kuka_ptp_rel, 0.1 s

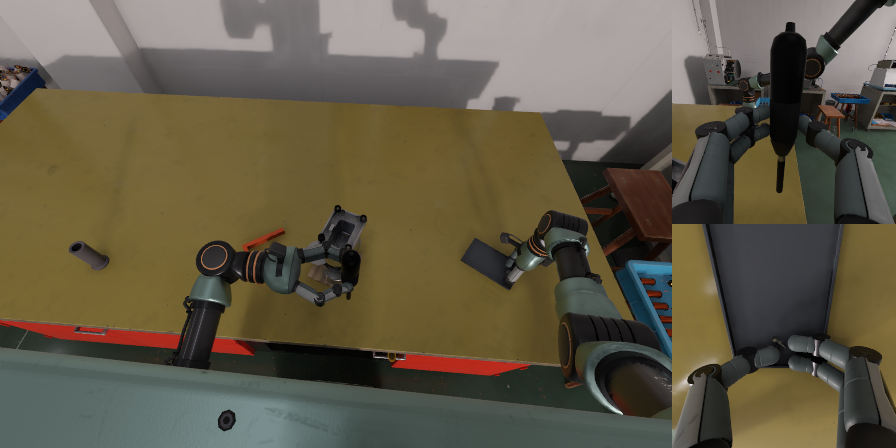R joints 27 23 45 21 -74 14, 516 -455 3, 0 0 -100, 86 -51 0, 8, tips 0 -13 129, 12 12 130, -12 12 130. L joints -14 1 110 91 -90 6, 340 9 287, -1 -100 0, -100 1 0, 26, tips 0 22 145, 12 -21 146, -12 -22 146. Torso joints 811. Base. Camera 123 6 799, 54 5 -84, 10 -100 0

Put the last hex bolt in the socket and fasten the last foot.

R: PTP_REL {A1 0.12, A2 -0.11, A3 -0.41, A4 -0.09, A5 0.30, A6 -0.06}
R: GRIP(8.2)
L: GRIP(11.6)
